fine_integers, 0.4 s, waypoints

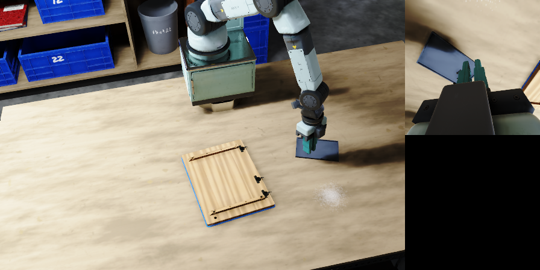R 417 229 65, 7 2 -100, 46 -89 2, 11. Camera 1352 -247 1173, -70 9 -71, 18 98 -6
41652,22930,6466,30471,7505,1178,1116

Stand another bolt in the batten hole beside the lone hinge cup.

39990,25413,4264,30991,5456,1115,1116
